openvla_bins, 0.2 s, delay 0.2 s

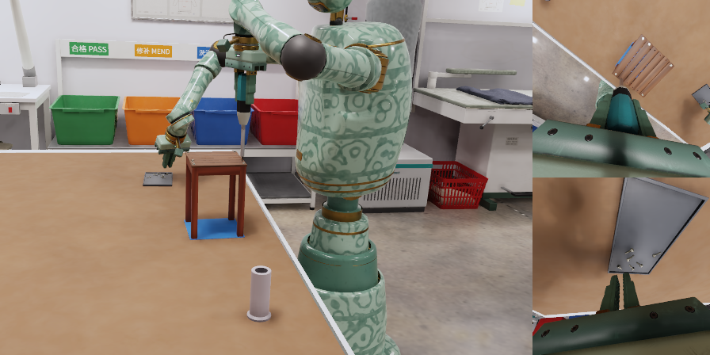R -345 -48 2015, -31 70 65, -84 11 -53, 8. L -55 -201 1458, -4 96 29, -63 -25 73, 34. Base. Camera 588, 5 -96 -28

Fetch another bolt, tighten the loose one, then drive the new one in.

128 128 128 128 128 128 21 128 129 128 128 128 128 0 128 128 128
